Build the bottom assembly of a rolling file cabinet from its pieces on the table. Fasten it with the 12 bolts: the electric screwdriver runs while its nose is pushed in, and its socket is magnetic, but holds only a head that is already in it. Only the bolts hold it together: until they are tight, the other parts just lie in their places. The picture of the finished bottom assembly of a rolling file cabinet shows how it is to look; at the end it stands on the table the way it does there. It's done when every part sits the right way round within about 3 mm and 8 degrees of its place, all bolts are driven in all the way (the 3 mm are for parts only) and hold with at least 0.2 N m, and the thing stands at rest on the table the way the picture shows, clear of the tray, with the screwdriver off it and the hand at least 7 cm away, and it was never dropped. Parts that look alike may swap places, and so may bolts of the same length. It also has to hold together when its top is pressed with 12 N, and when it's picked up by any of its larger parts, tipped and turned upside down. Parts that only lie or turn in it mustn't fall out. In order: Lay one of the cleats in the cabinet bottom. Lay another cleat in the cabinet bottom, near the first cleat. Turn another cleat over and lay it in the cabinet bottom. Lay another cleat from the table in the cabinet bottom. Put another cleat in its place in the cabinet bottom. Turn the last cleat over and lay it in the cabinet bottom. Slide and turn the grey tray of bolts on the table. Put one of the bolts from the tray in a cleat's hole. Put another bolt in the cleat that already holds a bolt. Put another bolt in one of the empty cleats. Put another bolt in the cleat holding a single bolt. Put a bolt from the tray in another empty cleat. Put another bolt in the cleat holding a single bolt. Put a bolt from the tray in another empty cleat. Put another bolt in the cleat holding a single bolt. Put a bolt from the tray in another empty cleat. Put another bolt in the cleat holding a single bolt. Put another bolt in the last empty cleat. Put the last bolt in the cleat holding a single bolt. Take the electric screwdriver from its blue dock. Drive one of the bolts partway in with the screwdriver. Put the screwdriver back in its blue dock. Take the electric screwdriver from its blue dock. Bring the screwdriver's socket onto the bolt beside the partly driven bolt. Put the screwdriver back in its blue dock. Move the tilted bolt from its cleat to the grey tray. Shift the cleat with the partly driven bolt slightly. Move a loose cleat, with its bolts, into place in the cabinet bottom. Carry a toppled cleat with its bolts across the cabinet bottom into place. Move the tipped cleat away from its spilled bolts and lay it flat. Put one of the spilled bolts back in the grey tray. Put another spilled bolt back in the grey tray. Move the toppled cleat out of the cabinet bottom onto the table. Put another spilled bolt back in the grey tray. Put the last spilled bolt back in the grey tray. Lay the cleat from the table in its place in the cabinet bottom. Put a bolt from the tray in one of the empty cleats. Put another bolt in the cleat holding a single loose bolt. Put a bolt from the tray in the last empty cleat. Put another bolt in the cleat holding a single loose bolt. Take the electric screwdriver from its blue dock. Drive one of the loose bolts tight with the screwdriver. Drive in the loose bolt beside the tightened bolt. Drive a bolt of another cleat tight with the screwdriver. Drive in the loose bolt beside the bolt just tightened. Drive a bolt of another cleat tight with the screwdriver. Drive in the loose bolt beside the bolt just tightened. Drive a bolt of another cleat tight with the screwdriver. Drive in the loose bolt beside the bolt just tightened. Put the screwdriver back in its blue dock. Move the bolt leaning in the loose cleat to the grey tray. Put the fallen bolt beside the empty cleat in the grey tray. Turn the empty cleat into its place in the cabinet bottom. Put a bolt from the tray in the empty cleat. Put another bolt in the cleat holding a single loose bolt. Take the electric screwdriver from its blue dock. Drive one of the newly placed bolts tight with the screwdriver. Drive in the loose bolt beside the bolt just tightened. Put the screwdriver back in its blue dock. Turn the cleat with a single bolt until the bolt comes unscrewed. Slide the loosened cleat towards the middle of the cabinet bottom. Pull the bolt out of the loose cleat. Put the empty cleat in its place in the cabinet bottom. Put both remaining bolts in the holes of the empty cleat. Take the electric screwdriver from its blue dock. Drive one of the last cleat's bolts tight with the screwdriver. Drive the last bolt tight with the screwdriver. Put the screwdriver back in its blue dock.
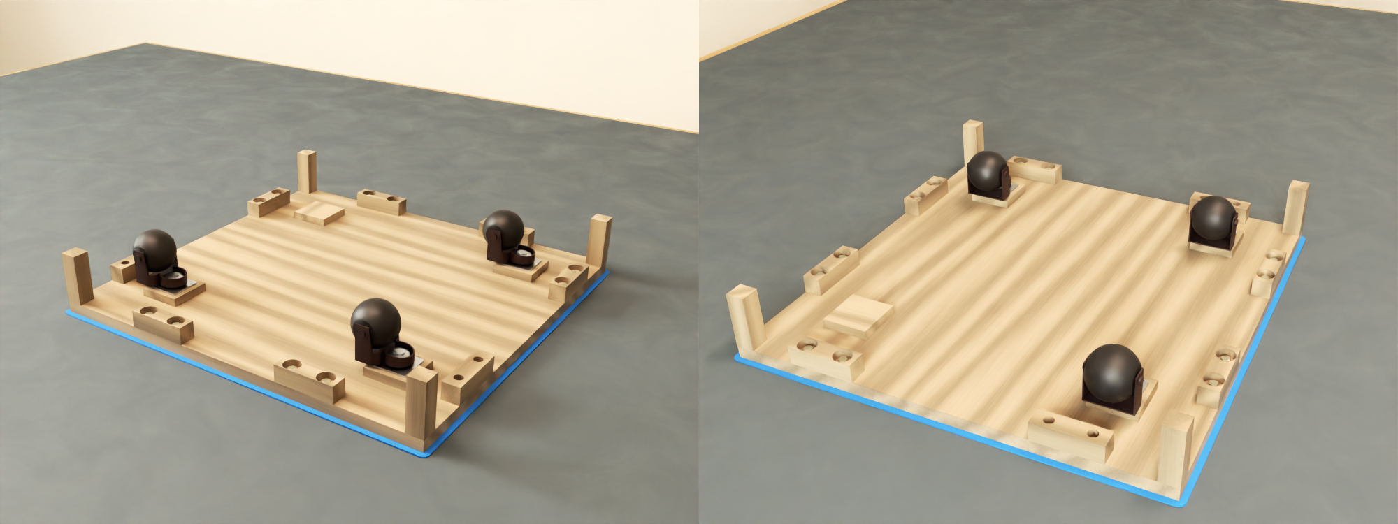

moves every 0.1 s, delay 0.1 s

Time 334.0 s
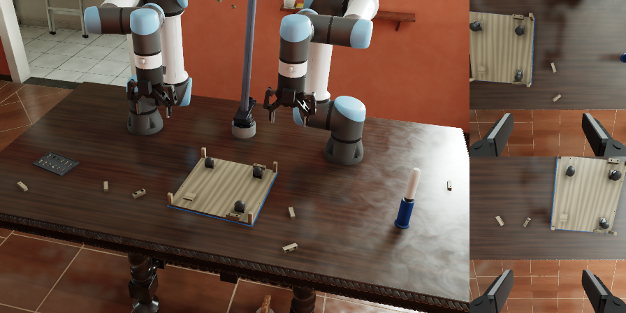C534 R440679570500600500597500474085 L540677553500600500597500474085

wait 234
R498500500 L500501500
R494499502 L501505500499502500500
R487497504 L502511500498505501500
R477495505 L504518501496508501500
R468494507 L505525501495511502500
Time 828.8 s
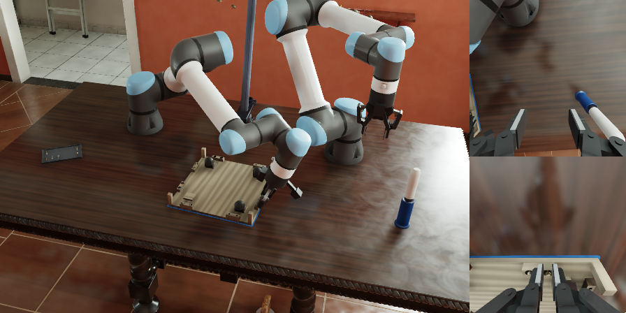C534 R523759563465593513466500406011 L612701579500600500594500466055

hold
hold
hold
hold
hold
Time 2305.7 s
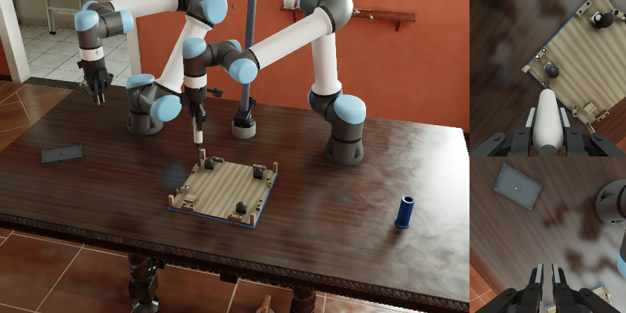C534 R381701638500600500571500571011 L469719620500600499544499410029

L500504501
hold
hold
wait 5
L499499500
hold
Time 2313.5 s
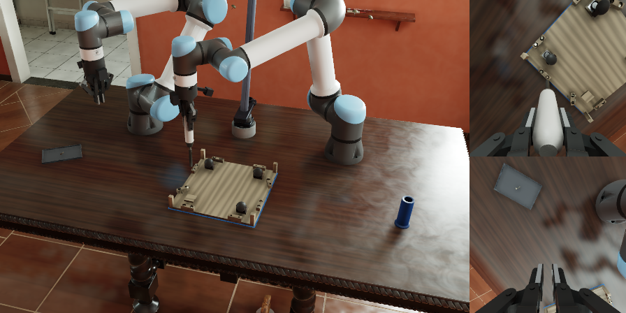C534 R381701638500600500571500571011 L461714614500600499544499410029

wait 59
L501500500
L503502501
L504505502
L505507503
L505506502
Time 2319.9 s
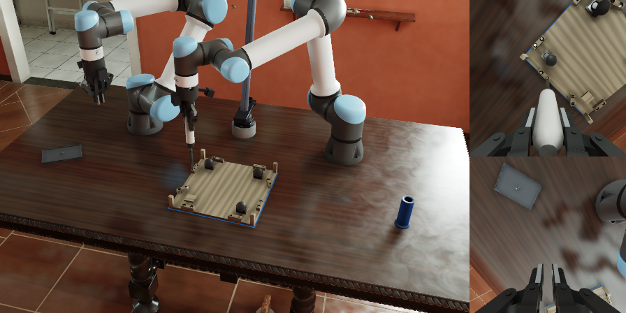C534 R381701638500600500571500571011 L462716615500600499544499410029

L503503501
L500501500
hold
hold
hold
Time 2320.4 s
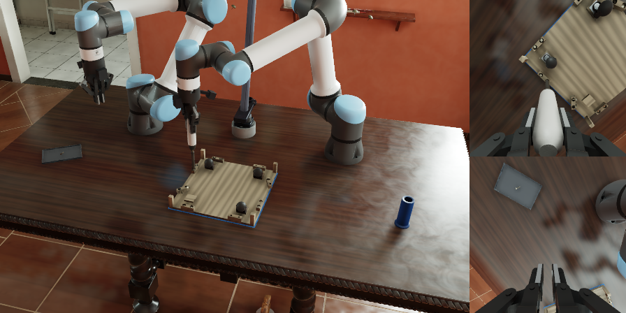C534 R381701638500600500571500571011 L463717615500600499544499410029

hold
hold
hold
hold
L501500501
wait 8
L500500500
L500503500
L500506500
L500507500
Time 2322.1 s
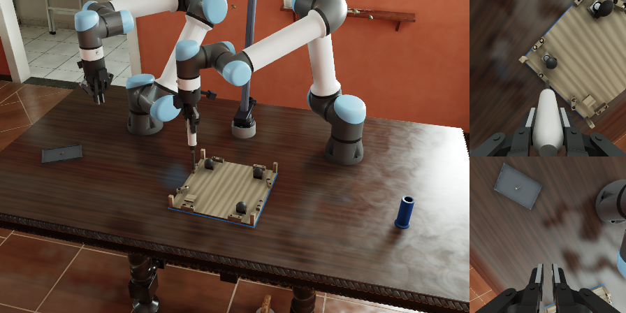C534 R381701638500600500571500571011 L463719616500600499544499410029

L500507500
L500507500
hold
L500506500
hold
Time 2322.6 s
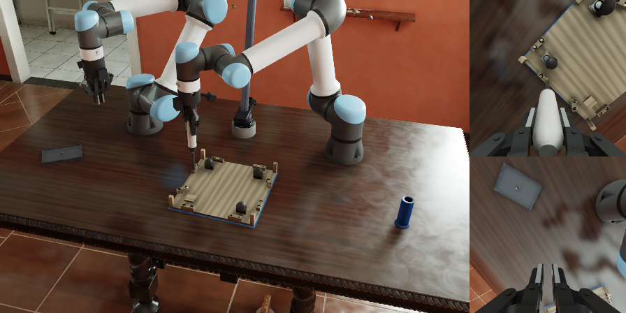C534 R381701638500600500571500571011 L463720616500600499545499410029

L501506500
L501507500
hold
hold
L501507501
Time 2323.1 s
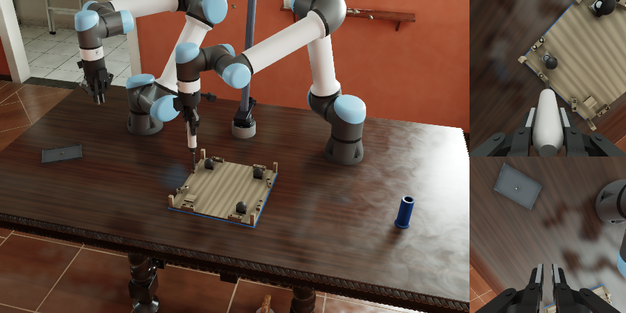C534 R381701638500600500571500571011 L463720616500600499545499410029

hold
hold
hold
hold
L501507500
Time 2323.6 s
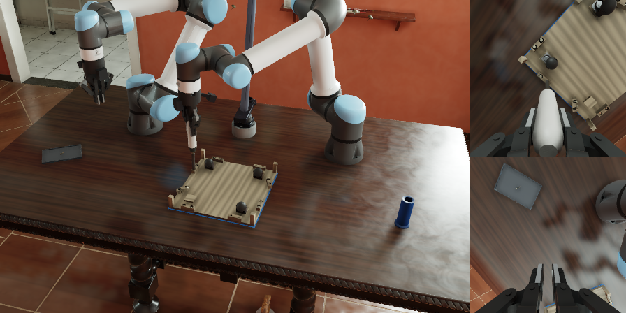C534 R381701638500600500571500571011 L463720616500600499545499410029

hold
hold
hold
L501507501
hold
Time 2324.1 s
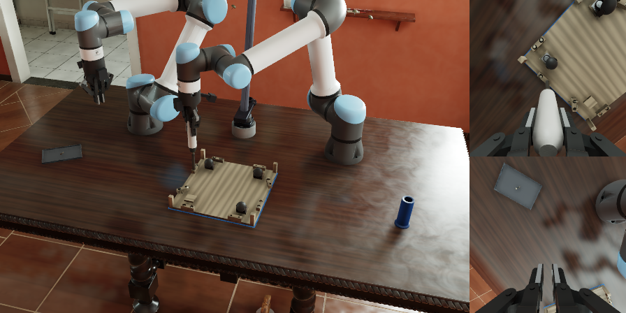C534 R381701638500600500571500571011 L464720616500600499545499410029

hold
L501507500500500500500
hold
hold
hold
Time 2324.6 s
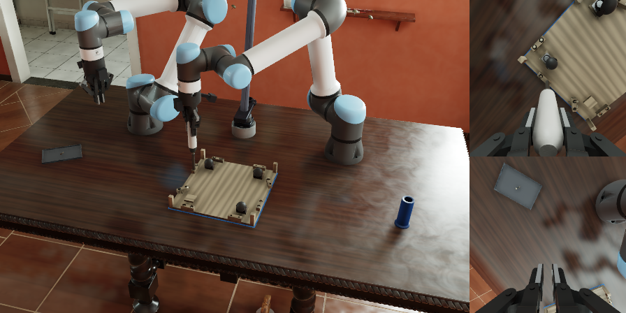C534 R381701638500600500571500571011 L464720616500600499545499410029

L500507500
hold
hold
hold
hold
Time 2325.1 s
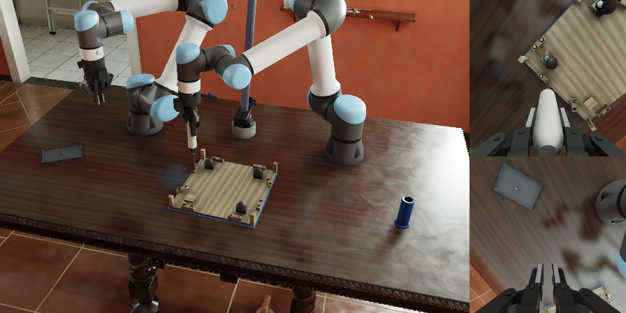C534 R381701638500600500571500571011 L463720616500600499545499411029

hold
L501507501
hold
hold
hold
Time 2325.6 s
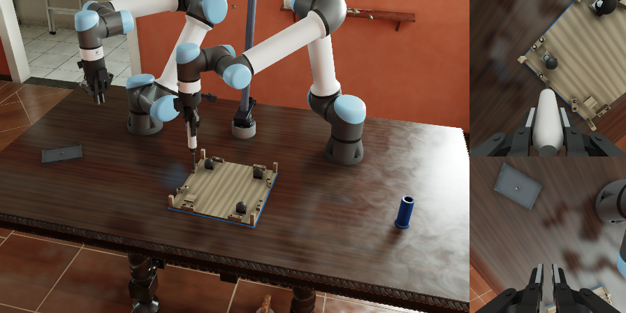C534 R381701638500600500571500571011 L464720616500600499545499410029

hold
hold
hold
hold
hold
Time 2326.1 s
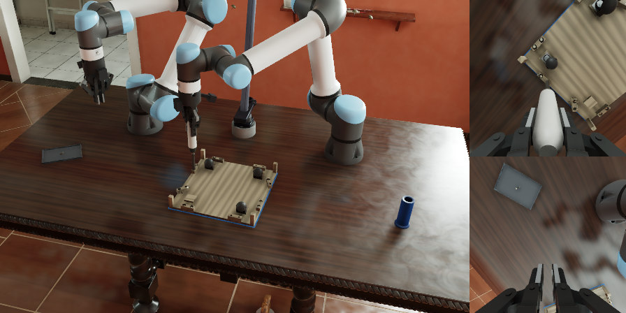C534 R381701638500600500571500571011 L464720616500600499545499410029

hold
hold
hold
hold
hold
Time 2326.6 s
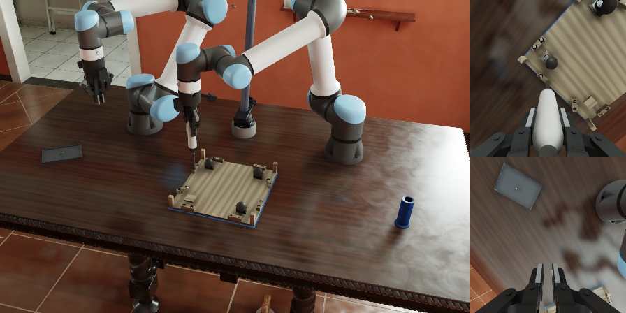C534 R381701638500600500571500571011 L464720616500600499545499410029

hold
hold
hold
hold
hold
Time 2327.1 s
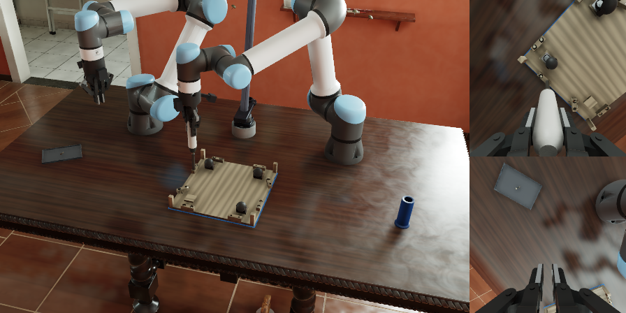C534 R381701638500600500571500571011 L464720616500600499545499410029

hold
hold
hold
hold
hold
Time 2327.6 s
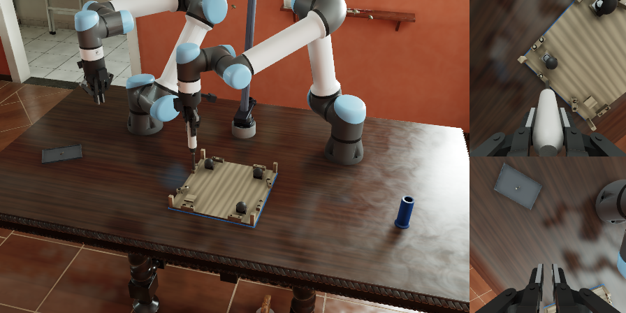C534 R381701638500600500571500571011 L464720616500600499545499410029

hold
hold
hold
hold
hold
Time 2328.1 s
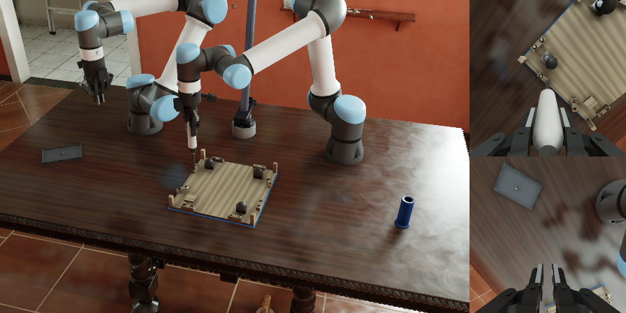C534 R381701638500600500571500571011 L464720616500600499545499410029

hold
hold
hold
L501506500
L501502500
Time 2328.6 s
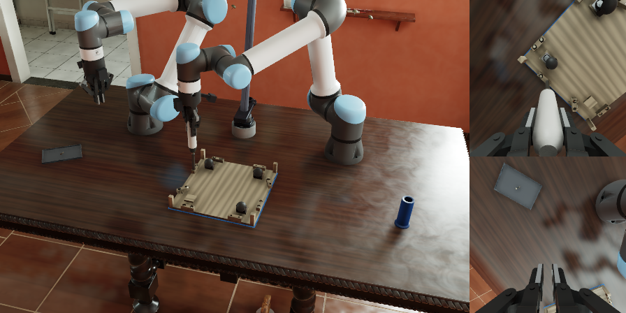C534 R381701638500600500571500571011 L464720616500600499545499410029

L501496500
L501491501
L500488502
L499486505
L499490508
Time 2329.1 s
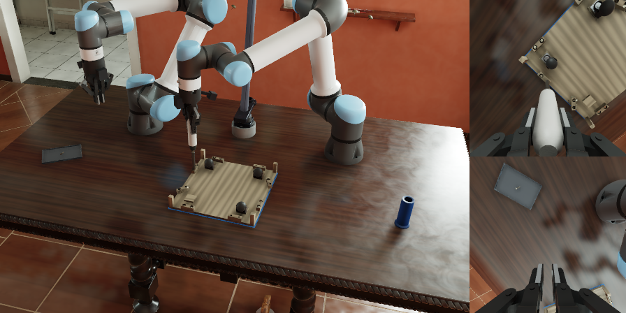C534 R381701638500600500571500571011 L464716616500600499545499410029

L498493512
L498495512
L499498507
hold
hold
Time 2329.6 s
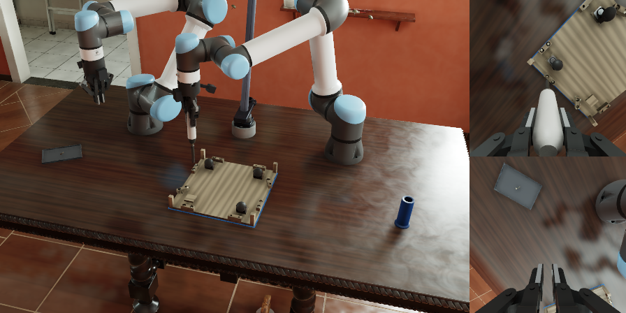C534 R381701638500600500571500571011 L463714621500600499545499410029

hold
hold
hold
hold
hold
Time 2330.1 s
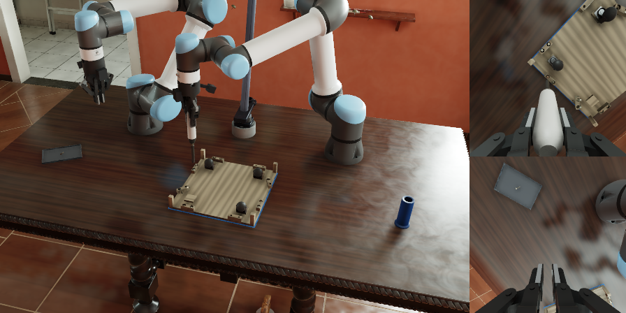C534 R381701638500600500571500571011 L463714621500600499545499410029

hold
hold
hold
hold
hold
